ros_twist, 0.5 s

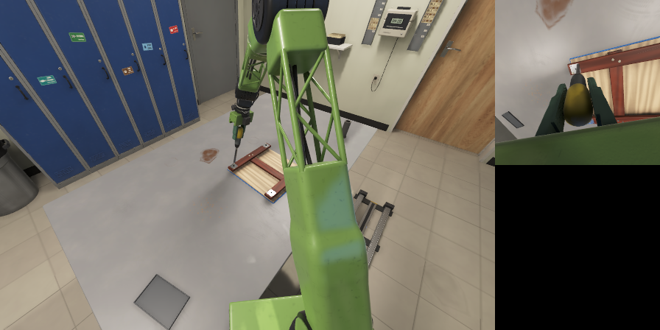R 848 163 185, -7 19 -98, 62 -76 -20, 34. Base. Head -5 42. Camera 23 187 748, 74 -7 -67, -9 -100 0

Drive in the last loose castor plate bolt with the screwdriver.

twist: {linear: {x: -0.001, y: 0.000, z: -0.009}, angular: {x: 0.00, y: 0.00, z: 0.00}}
gripper: {position: 0.022}
cmd_vel: {linear: {x: 0.000, y: 0.000}, angular: {z: 0.000}}
head: {pan: 0.00, tilt: 0.00}
